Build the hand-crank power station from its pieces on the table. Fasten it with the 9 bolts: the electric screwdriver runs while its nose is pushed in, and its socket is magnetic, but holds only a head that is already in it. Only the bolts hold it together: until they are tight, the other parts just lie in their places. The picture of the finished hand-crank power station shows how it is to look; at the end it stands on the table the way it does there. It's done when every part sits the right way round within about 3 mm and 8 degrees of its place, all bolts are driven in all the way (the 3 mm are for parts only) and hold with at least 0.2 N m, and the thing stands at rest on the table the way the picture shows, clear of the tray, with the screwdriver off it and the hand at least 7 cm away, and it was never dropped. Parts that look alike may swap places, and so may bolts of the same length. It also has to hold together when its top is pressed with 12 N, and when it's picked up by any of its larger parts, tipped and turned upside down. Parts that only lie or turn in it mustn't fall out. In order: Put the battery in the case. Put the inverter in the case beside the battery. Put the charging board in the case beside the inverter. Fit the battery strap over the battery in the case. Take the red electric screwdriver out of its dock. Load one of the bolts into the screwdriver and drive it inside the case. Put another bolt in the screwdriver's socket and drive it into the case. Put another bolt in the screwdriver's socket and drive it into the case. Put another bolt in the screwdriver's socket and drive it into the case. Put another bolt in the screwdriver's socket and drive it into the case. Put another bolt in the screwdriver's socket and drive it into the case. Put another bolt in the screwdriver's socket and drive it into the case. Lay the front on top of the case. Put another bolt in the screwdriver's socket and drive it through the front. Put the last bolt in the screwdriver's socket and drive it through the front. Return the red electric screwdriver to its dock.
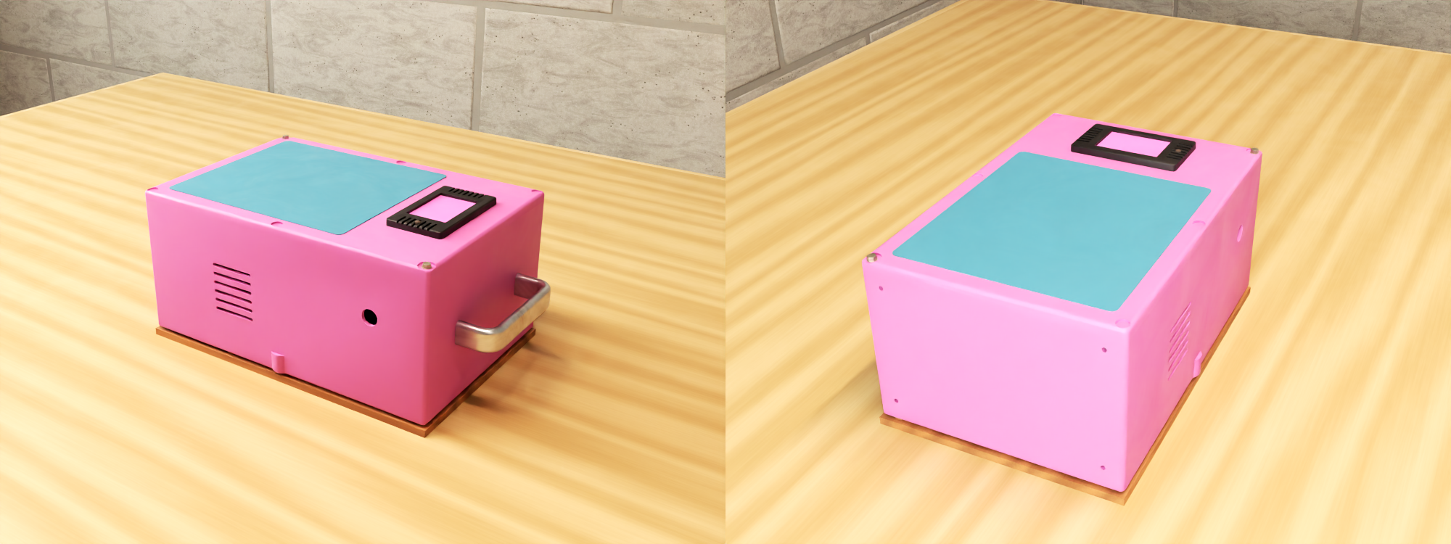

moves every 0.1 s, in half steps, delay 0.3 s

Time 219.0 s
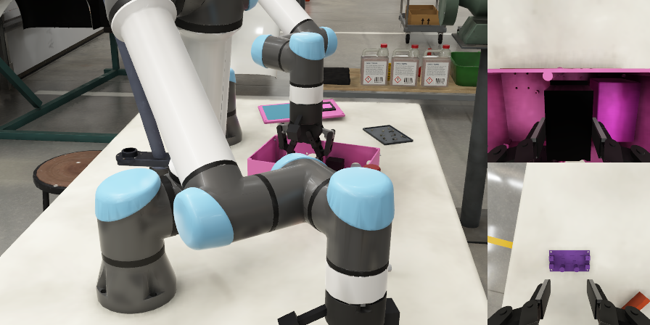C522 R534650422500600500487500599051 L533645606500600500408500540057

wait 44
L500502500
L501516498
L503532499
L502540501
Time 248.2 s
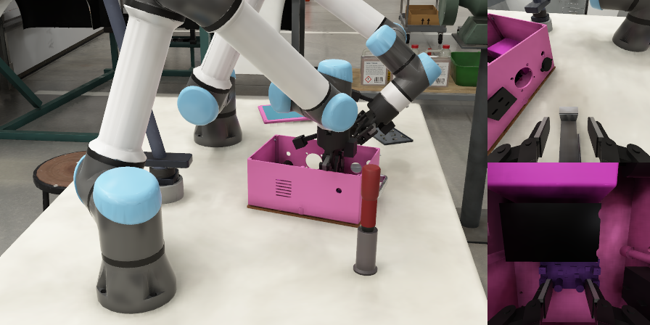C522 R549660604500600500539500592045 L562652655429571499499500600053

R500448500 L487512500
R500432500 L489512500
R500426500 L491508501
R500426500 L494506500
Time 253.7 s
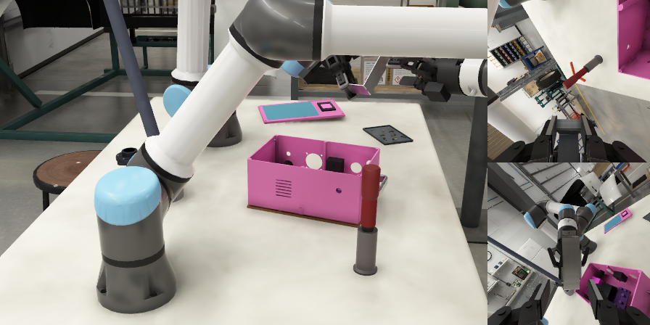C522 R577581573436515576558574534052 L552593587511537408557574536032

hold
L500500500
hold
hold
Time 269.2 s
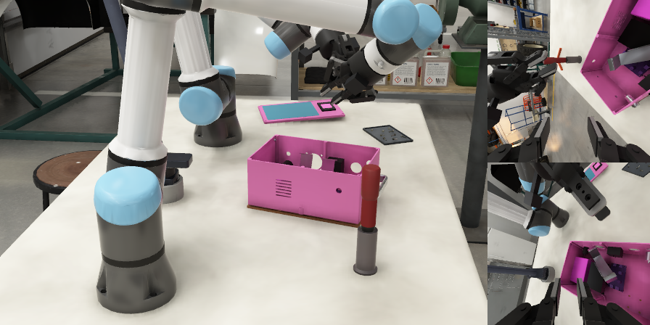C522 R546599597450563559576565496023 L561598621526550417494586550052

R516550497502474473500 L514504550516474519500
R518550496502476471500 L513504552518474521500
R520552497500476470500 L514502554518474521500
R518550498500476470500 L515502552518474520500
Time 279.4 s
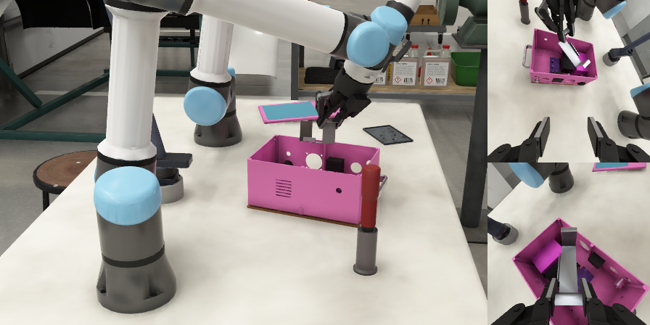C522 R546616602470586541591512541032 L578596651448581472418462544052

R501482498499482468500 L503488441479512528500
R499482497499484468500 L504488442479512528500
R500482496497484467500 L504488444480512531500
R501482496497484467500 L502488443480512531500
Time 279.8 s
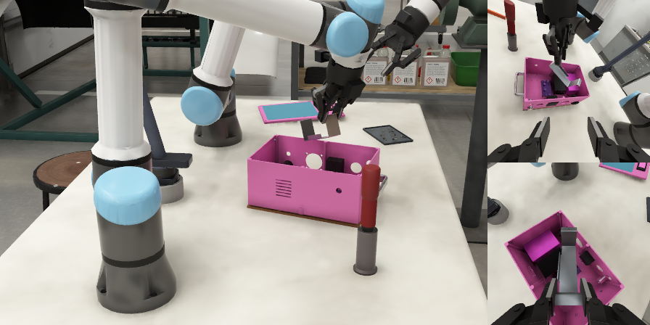C522 R546612602487592537585491553032 L578593638430563467432455557052

R501480498499482468500 L504488444478512530500
R499482497499482468500 L499490444481512529500
R499482497499484468500 L486496446484510526500
R501482498499484468500 L472500454486508520500
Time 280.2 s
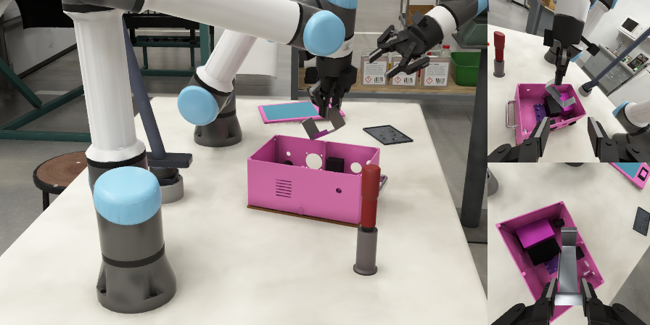C522 R546608601505593536572472563032 L579590626416543467448452570052

R501482498499482468500 L471504470491504512500
R499482497499482468500 L476506485
R498480499499484468500 L488504493
R501482498499484468500 L496500499499500502500
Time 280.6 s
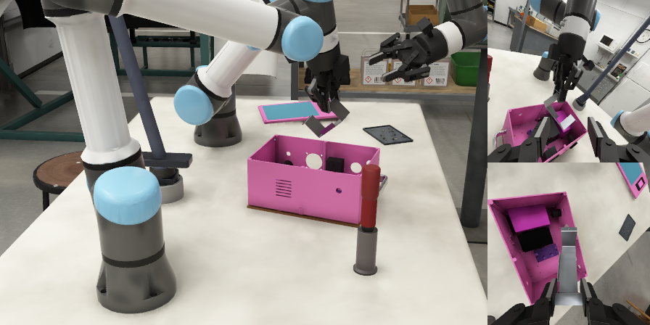C522 R546604601523590537554457572032 L574590616409527469459452578052

R501482498497482467500
R499480497499482468500 L500500500
R499480497499484468500
R501482498499484468500
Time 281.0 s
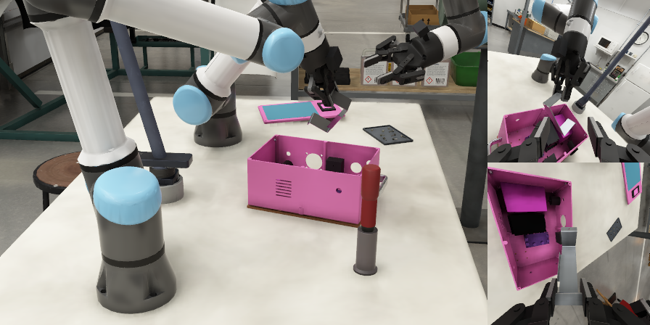C522 R546600600540582540532447578032 L572590615409526469459452578052

R500482500499482468500
R498482499499482468500
R499480497499482468500
R501480498499482468500
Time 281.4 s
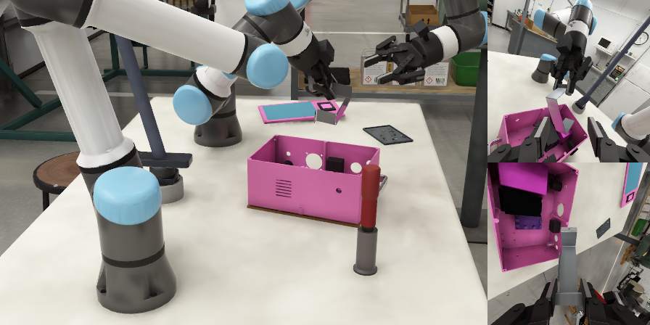C522 R546595600554571546507442581032 L572590615409526469459452578052

R500482500499484468500
R500484500499484468500
R501482498499482468500
R500482500500484472500
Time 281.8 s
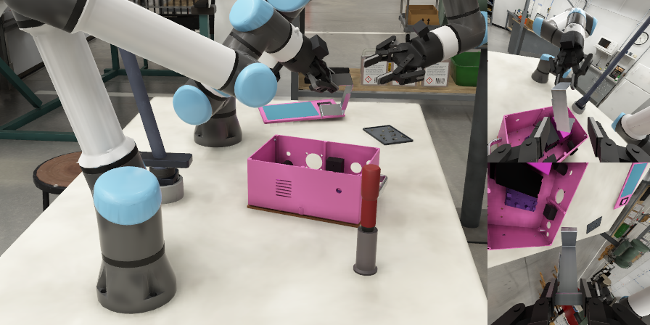C522 R546591600563557553482444581032 L572590615409526469459452578052

R500488500499488478500
R500492500500492483500
R500496500
R500498500
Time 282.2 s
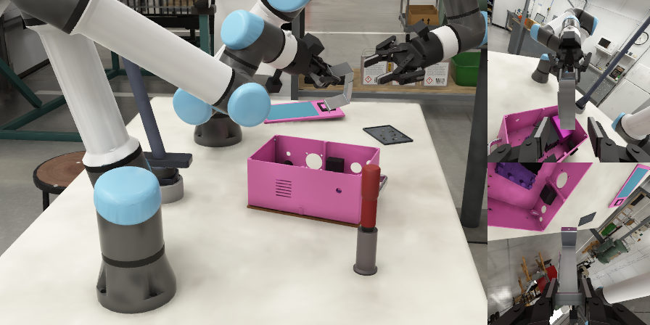C522 R546587599567544560462451579032 L572590615409526469459452578052

hold
hold
hold
hold
hold
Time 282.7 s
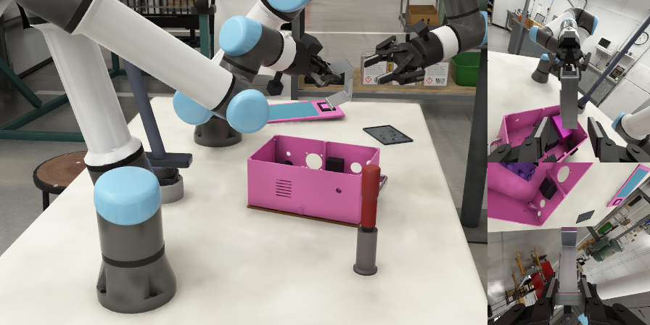C522 R545587599568541561459453578032 L572590615409526469459452578052

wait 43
L489504496
L472508490
L459510485
L453510483
L456508486
L467508490
L481506493
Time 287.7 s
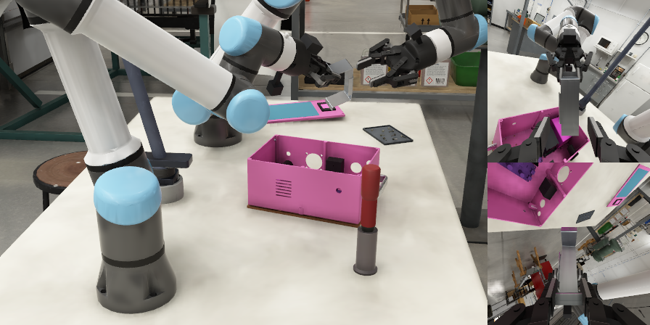C522 R545587599568541561459453578032 L566592612409526469460452578052

L489504496
L494500498
L498500499500500500471
hold
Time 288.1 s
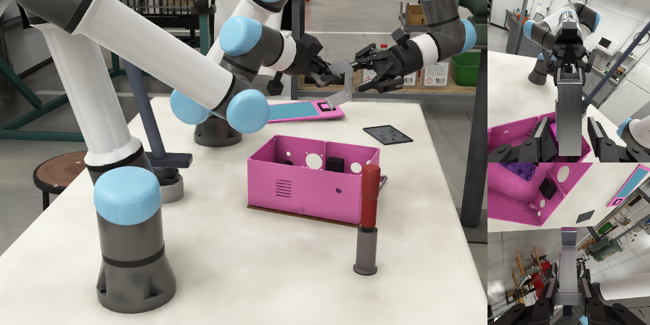C522 R545587599568541561459453578032 L559594610409526469460452578052

hold
hold
hold
hold
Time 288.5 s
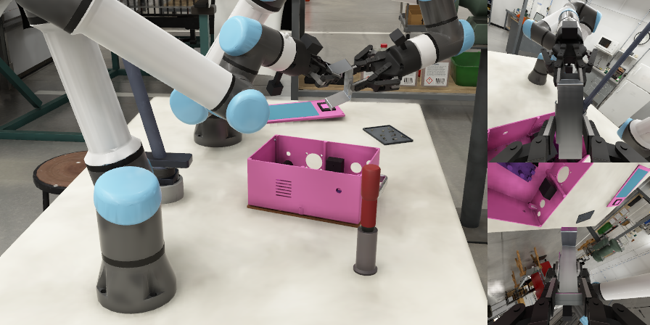C522 R545587599568541561459453578032 L559594610409526469460452578036

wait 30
R500500500500500500520
hold
hold
hold
hold
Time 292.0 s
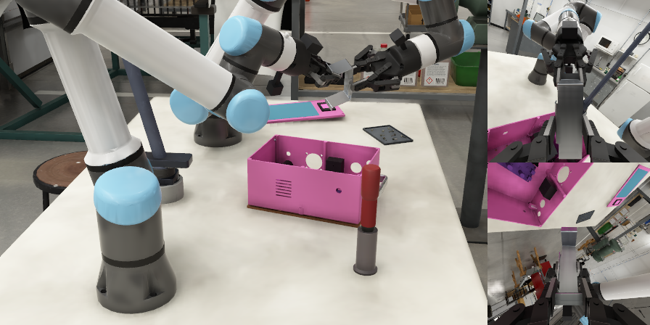C522 R545587599568541561459453578054 L559594610409526469460452578036

hold
R499498497
R486490486
R470482472500500500518
R460476458499502502500
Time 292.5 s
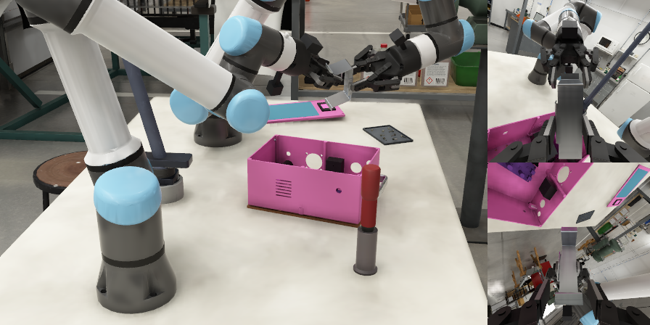C522 R545587599568541561459453578052 L559594610409526469460452578036

R464482448497504508500 L498500499501500498500
R487500444491510518500 L487508500506498489500
R509518441488514527500 L474516501513496481500
R520526441486516531500 L463522501518496475500
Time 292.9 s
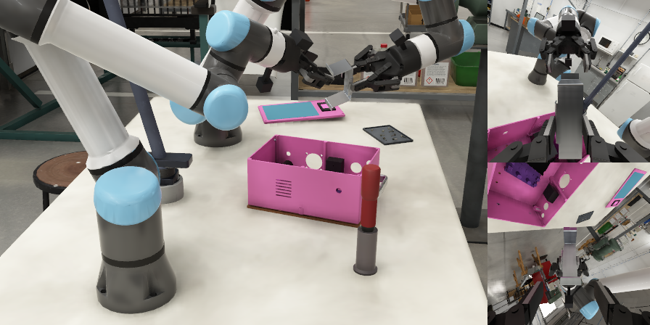C522 R538583590568543560461452579070 L559594610409526469459452578036

R519524439486518533500 L460526500520496469500
R518524440486518531500 L459526502521496465500
R520524439486518531500 L459526502523494466500
R520526439486518533500 L459524502521494467500
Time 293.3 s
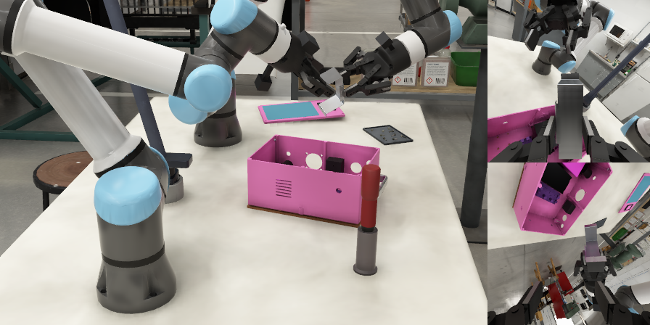C522 R541587578563562548480453586070 L552599610415544471450451571036

R520526441486518531500 L461524502520494469500
R520526441484518530500 L461526502521496467500
R520526439484518530500 L459526502521496467500
R520524439486518531500 L459524502521494467500
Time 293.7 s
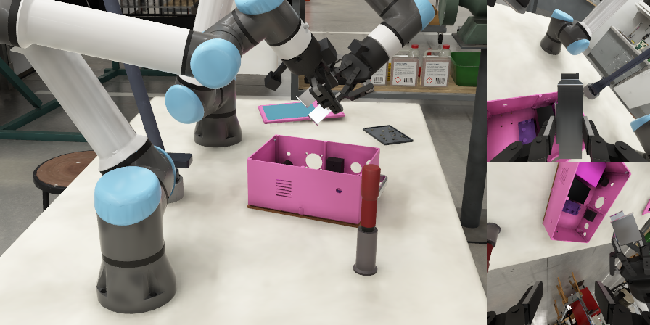C522 R546593564551579534502459591070 L543605610429567477436453561036

R520526439486518531500 L458524504523494468500
R521524444486518531500 L460524504523496468500
R522524442486518531500 L459524502521496467500
R522524442485516529500 L461524502520496469500
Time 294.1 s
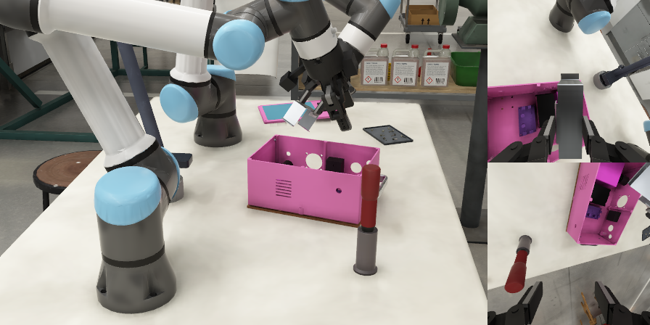C522 R550598551535592520522471593070 L534611611448584487424460551036

R522526442485516529500 L461526502520496469500
R521528444486518531500 L463538503519496471500
R519528447487516529500 L469552503515496476500
R513530464490510520500 L480564501510498485500
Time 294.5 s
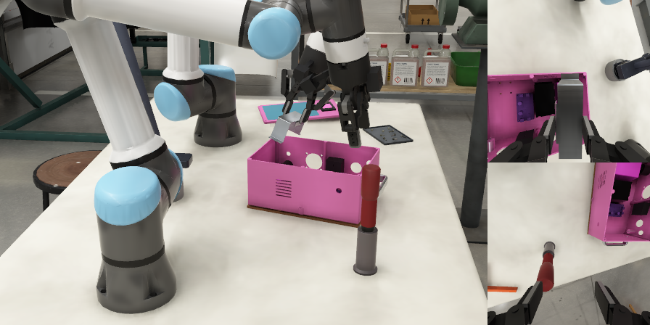C522 R554604538515599507539487591070 L525616611469595500414472543036

R506530483495506509500 L491568501505500493500
R502520494 L497558501
L500540500
R502500501500500500500 L500518500
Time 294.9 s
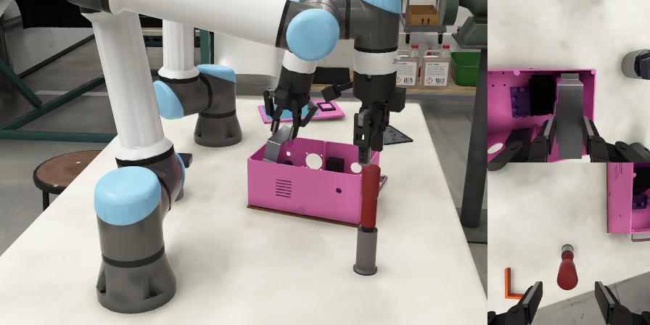C522 R557610530500600500548500588070 L520630612481598508410479539036

L499506502
hold
hold
hold
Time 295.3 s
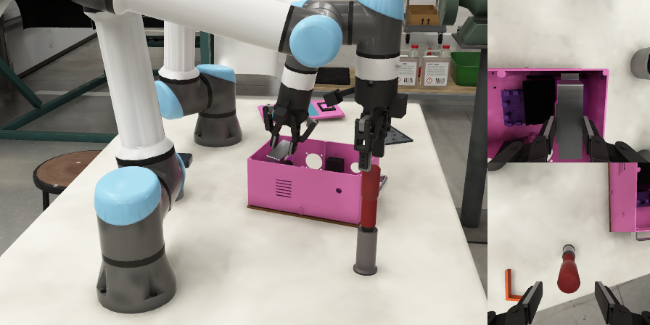C522 R558611530500600500548500588070 L520635612481598508410479539036

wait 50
L501506498
L501514496497500503500
L501518498
L500518500497500501500
L500512500
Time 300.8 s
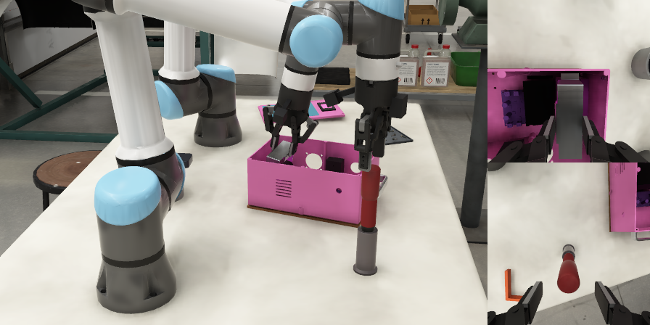C522 R558611530500600500548500588070 L520637611480598507410479539036

hold
hold
hold
hold
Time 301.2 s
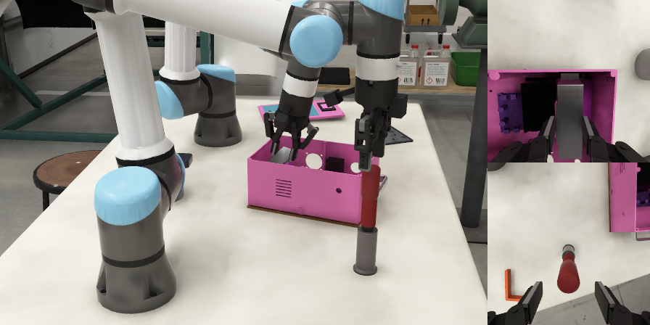C522 R558611530500600500548500588070 L521639611479598506411479539036

L500504500
L500516500
L500528500
L500532500
L500532500
L500528500
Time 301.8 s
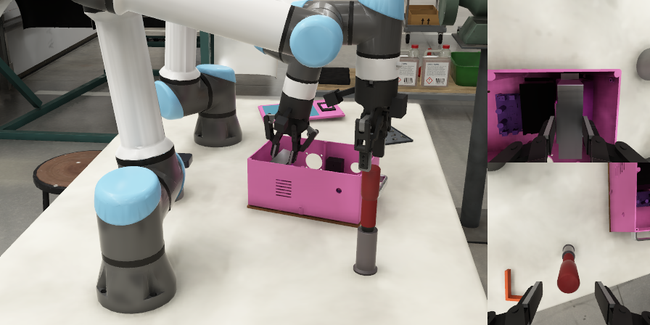C522 R558611530500600500548500588070 L521643611479598506411479539036

L500522500
L500514500
L500508500
hold
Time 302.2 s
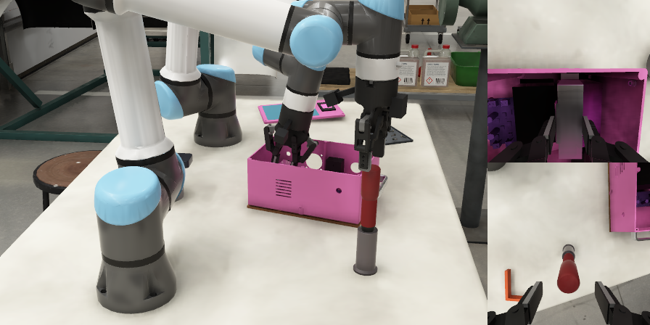C522 R558611530500600500548500588070 L521649611479598506411479539036

hold
L500500500
hold
L500500500500500500515
L500500500500500500509
hold
